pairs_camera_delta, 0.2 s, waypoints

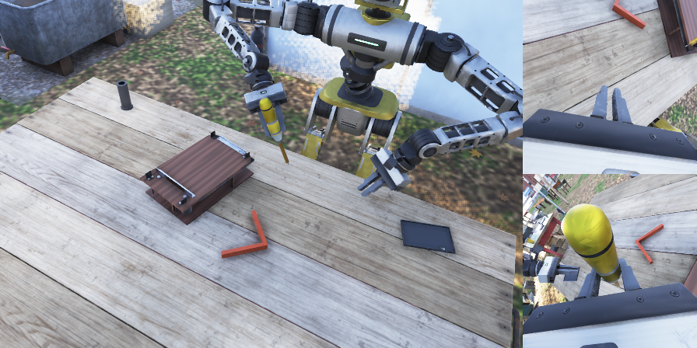R 38 -123 1076, 26 95 -18, -95 29 15, 33. L 294 46 1105, -61 60 52, -36 -79 49, 10. Base. Camera 921, 6 -71 -70

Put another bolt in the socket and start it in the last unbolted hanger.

R: position x=-36 y=-26 z=+22 rotation rx=-0.1 ry=-2.4 rz=+3.9 grip=-10 | L: position x=+45 y=+21 z=+0 rotation rx=+6.5 ry=-1.6 rz=-10.7 grip=+4 | base forward=+0 left=+0 turn_left=+0.0
